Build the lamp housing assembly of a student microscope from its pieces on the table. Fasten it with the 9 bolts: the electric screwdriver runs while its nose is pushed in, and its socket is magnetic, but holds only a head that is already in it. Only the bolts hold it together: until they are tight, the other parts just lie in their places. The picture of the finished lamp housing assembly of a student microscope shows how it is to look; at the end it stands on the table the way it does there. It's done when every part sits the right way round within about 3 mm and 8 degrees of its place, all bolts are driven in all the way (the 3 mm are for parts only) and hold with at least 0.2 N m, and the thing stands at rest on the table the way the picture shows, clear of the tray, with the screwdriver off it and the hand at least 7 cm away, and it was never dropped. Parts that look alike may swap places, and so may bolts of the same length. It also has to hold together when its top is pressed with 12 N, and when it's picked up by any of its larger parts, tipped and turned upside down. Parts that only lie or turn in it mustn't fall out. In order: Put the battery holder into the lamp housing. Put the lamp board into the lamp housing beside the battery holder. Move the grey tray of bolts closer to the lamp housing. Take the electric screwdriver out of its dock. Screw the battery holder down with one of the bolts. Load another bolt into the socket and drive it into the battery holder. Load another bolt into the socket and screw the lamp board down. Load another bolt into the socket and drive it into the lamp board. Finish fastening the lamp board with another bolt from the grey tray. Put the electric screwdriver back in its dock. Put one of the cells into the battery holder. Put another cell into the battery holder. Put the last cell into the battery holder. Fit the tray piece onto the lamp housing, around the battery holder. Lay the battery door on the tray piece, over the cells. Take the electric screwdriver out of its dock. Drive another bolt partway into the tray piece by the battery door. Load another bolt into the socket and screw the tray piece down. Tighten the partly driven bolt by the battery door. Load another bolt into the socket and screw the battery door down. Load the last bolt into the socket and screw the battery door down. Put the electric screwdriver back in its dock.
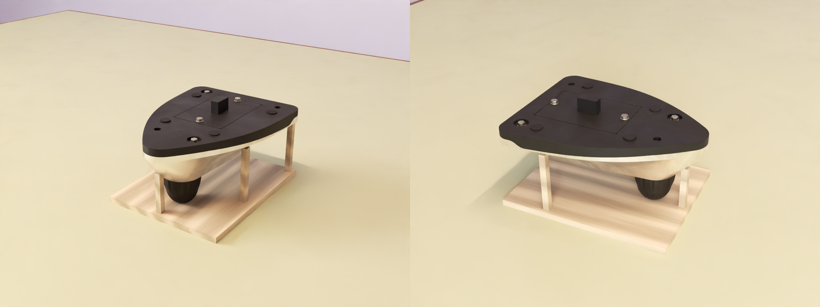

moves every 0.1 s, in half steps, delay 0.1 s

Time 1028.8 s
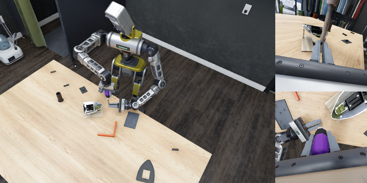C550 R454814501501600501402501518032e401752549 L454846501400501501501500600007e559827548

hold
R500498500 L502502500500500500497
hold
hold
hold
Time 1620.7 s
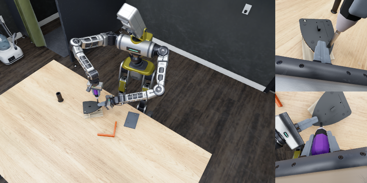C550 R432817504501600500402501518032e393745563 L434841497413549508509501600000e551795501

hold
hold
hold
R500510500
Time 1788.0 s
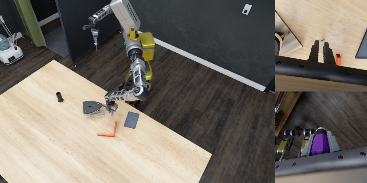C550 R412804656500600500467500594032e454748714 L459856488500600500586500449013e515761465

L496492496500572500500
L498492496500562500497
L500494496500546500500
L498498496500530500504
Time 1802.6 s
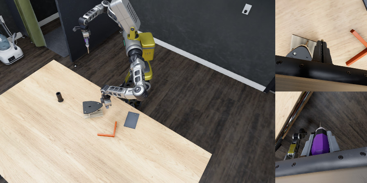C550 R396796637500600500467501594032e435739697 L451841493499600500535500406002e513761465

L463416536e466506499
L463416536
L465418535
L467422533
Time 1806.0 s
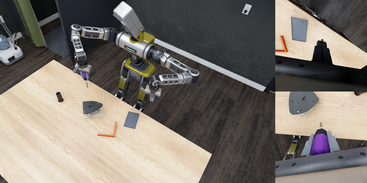C550 R411796525500600500404500527032e389738594 L540804485500600500597500476002e608759508

R489498516500506500500 L482498495500506500500 B500500551
R485498519500506498500 L480498493500506500500 B500500543
R481498521500506498500e491496526 L476500493500506500500 B500500535
R481498523500506500500 L472500491498506500500 B500500527
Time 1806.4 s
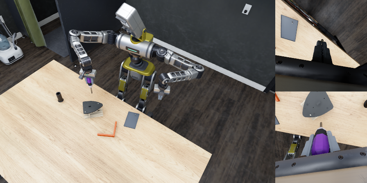C550 R421796514500600500401500515032e389739578 L553804489500600500599500487002e618760520

R481498525500508500500 L472500489498508500500 B500500518
R477498525500508500500 L471500487500508500500 B500500508
R475498525500508500500 L472500489500508500500
R481498521500506500500 L476500491500506500500
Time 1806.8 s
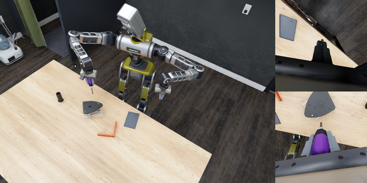C550 R421796513501600499401501514032e387739577 L554804489500600500599500488002e618763520

R491498514500504500500 L484500495500504500500
R496498506
R498498502 L498500498
hold
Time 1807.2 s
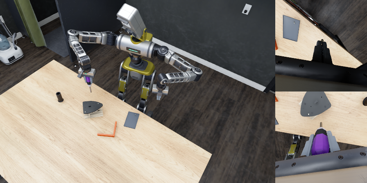C550 R418796516501600499402501518032e385740581 L550804488500600500599500485002e614764517

L500500500
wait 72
L498500500
L490506500500494504500
L476512501500488510500
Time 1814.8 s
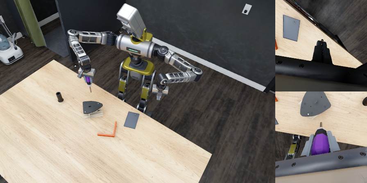C550 R418796516501600499402501518032e385740581 L550804488500600500599500485002e614764516

L454522504503478518500
L434530505505468528500
L418538505507460534500
L406544506510454538500
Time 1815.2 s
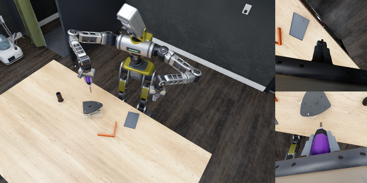C550 R418796516501600499402501518032e385740581 L540809488487599501599513501002e613767515

L400546506514452541500
L402544504518452541500
L404542504522454541500
L402542504526458541500
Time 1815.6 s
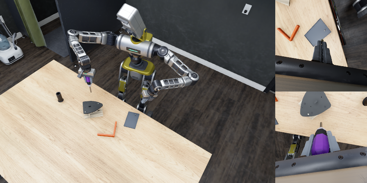C550 R418796516501600499402501518032e385740581 L519819489458591501584538538002e609774514

R508500496 L402542504528460541500e474548495
R518504489 L404542506532460541500
R535508477 L406540506536462541500
R553510466 L406540504536466541500
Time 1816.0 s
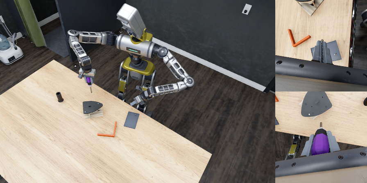C550 R419796516501600499402501518032e386739579 L500827490435576502558548566002e603786512

R568514455 L406540502538468540500
R578520447e543494424 L406540504542472540500
R584522442 L408540506544476540500
R584522444 L410538504544478538500
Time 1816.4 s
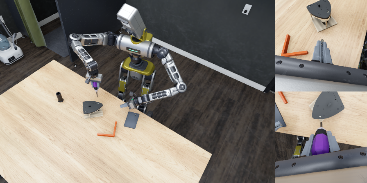C550 R434800506501600500402501518032e393739565 L476837491413549502522535591002e592802515

R578518449 L418534503541482534500
R566516457 L432528505535486531500
R547510470e539502464 L452520504525492521500
R527504481 L470514501517496513500
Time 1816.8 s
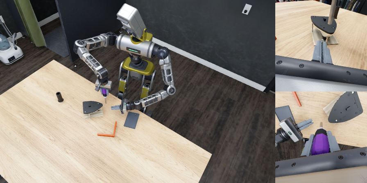C550 R451805495501600500402501518032e405741550 L459844492403524501503507600002e575819525

R512500490 L486506501
L496502500502498502500
hold
hold
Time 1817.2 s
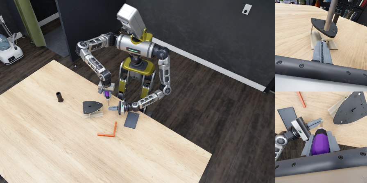C550 R455806492501600500402501518032e409741547 L455846492402517501501500600002e569822529

hold
L500500500500500500509
hold
hold
hold
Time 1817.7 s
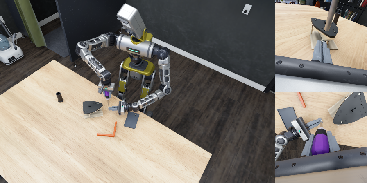C550 R455806492501600500402501518032e409741547 L455846492402517501500500600002e569822529

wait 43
R500506500
R500516500
R498526498
R498530498
R498528498
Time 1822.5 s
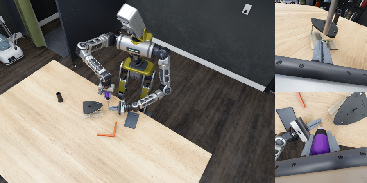C550 R455808492501600500402501518032e409743547 L455846492402517500500500600002e569822529

R498522500 L500498502
R498514500
R500512500 L500494500498500502509
R500510500
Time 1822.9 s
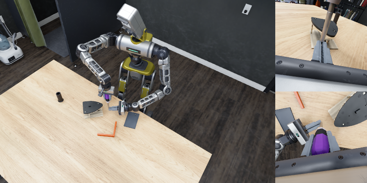C550 R455814492501600500402501518032e409745546 L455847492402518500500500600003e569822529

R500508500 L498492500500500506500
L496494500501502514500
L496494502501502524500
L494494502501498524500
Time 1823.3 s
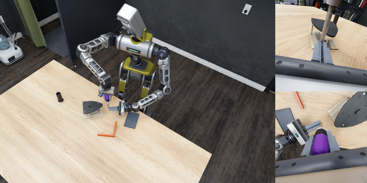C550 R455815492500600499402500518032e409745546 L455847492401514501501500600003e568824531

L496494502499498520500
L498494502499500512500
hold
R500504500 L498496500
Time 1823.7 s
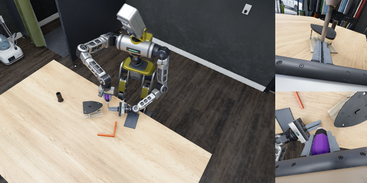C550 R455815492500600500402500517032e409746546 L454847492400501501501501600003e562827537

hold
R500502500
R500500502
R500500502
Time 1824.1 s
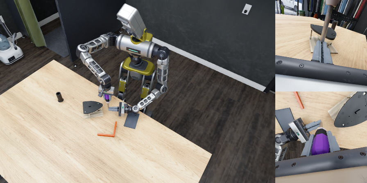C550 R455815492501600500402501517032e409746546 L454846492400501501501500600003e562827537

hold
R500502500
hold
hold
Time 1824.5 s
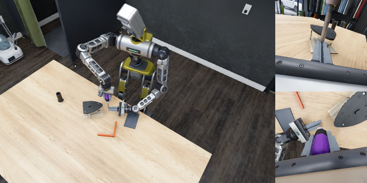C550 R454814492501600500402501518032e409745546 L454846492400501501501501600003e562827537

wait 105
L500498500500500502514
L500498500500500502507
hold
L502502502500500500497
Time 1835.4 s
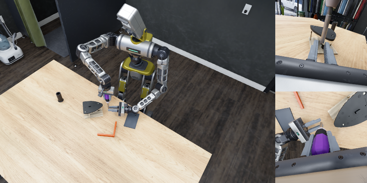C550 R454815492501600500402501518032e409746546 L454846492400500501501501600017e562827537

hold
hold
hold
L500502500500500498497
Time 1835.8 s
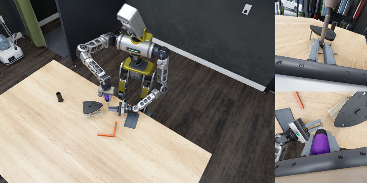C550 R454815492501600500402501518032e409746546 L454846492400500501501501600014e562827537

hold
R500498500 L500500500500500500497
hold
hold
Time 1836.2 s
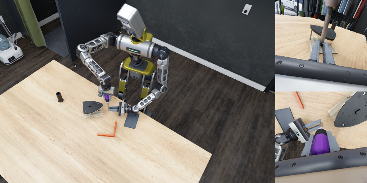C550 R454815492501600500402501518032e409746546 L454846492400500501501501600010e562827537

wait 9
R502492500 L502500500
R502486500
R500478500e500484502 L508500500
R496470500 L514504501
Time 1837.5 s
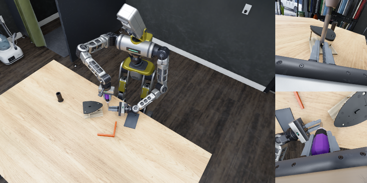C550 R455814492501600500402501518032e409745546 L454845492400500501501501600010e562827537

R482460501 L516504501500500498503
R466456501 L514494499500500498504
R444456502 L498480496500500494500
R424460505 L478470497500502490497
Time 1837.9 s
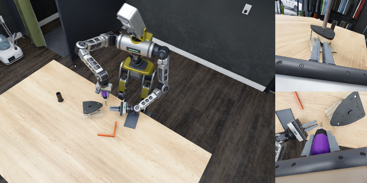C550 R449805492501600499402501517032e407741548 L457845492400502501501500600009e565826537

R408470506e466490541 L452460496499502482500e499472436
R400482504 L430454495499504476506
R398498504 L416458496499506472500
R400512504 L408470496499506470497
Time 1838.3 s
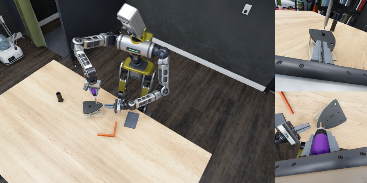C550 R429800493501600499402501518032e399740557 L445836491401516504504501600005e564820524

R414524504 L406484494499504468500
R430532503e485514519 L408496494499504468500
R452534502 L416510494499504472500
R472530501 L428522495499504474500
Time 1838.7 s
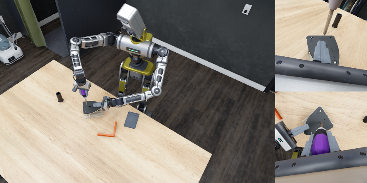C550 R412805493501600499402501518032e393744563 L426833490407536507508501600000e546804507

R488522502 L450528498499502482500
R496514502 L470526501500500490500
R500508500 L488522501500500494500
R502506498 L496516500
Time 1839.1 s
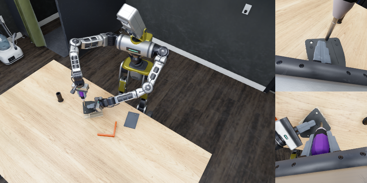C550 R408811493501600499402501518032e392747564 L414839489413549508510500600000e529798509

L500512500
L500508500
hold
hold
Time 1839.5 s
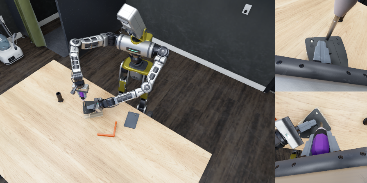C550 R408812493501600499402501518032e392747563 L414841489414550508510500600000e527799511

hold
L502500500
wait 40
R500500500
R498502500
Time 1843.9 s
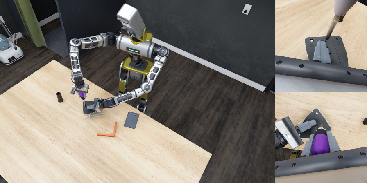C550 R408812493501600499402501518032e392747563 L414841489414549508510500600000e527799511

R500504500
hold
R500500502
R500500502
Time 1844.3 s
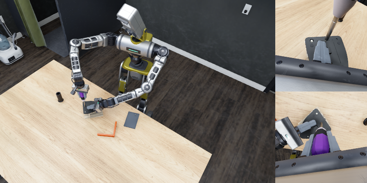C550 R408813493501600499402501518032e392748563 L414841489414549508510500600000e527799511

R500502500
hold
R500502500
R500502500
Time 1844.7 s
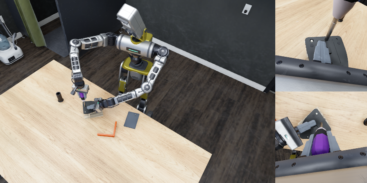C550 R408813493501600499402501518032e392748563 L414841489414549508510500600000e527799511

hold
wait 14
R500500502
R500502502
R500502500
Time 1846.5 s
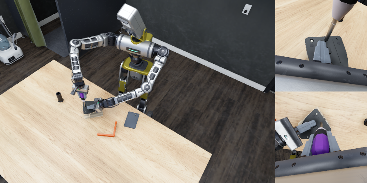C550 R408814493501600499402501518032e392748563 L414841489413549508510500600000e527799511

R500502500
hold
R500500500
R500500500
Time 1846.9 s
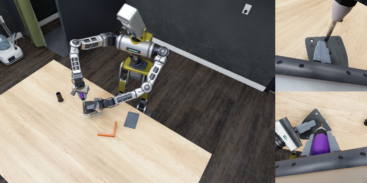C550 R408815493501600499402501518032e392748563 L414841489413549508510500600000e527799511

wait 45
R500502500
R500504500
R500506500
R500510500
R500512500
hold
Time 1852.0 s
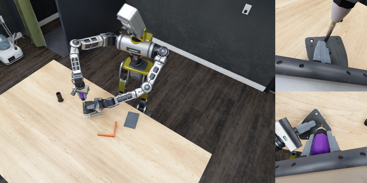C550 R408815493501600499402501518032e392749563 L414841489413549508510500600000e527799511

R500510500
hold
hold
hold
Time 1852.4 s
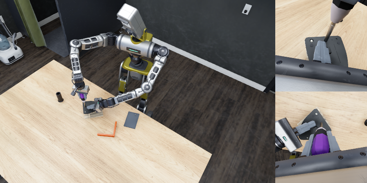C550 R408816493501600499402501518032e392749563 L414841489413549508510500600000e527799511

hold
hold
hold
R500510500
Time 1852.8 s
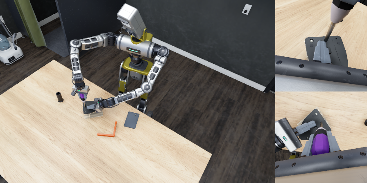C550 R408816493501600499402501518032e392749563 L414841489413549508510500600000e527799511

hold
hold
hold
hold
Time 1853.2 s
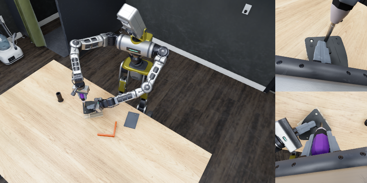C550 R408816493500600499402501518032e392749563 L414841489413549508510500600000e527799511

hold
hold
R498510500
hold
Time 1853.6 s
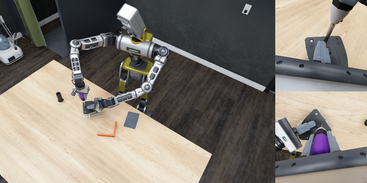C550 R408816493500600499402501518032e392749563 L414841489413549508510500600000e527799511

hold
hold
hold
hold
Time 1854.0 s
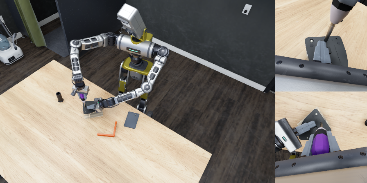C550 R408816493501600499402501518032e392749563 L414841489413549508510500600000e527799511

hold
hold
hold
hold
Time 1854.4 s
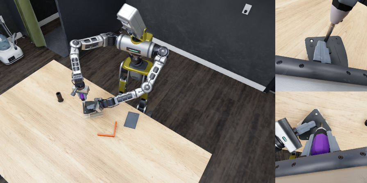C550 R408816493501600499402501518032e392749563 L414841489413549508510500600000e527799511

hold
hold
hold
hold
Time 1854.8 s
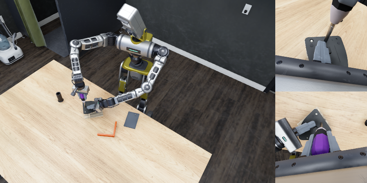C550 R408816493501600499402501518032e392749563 L414841489413549508510500600000e527799511

hold
hold
R500508500
hold
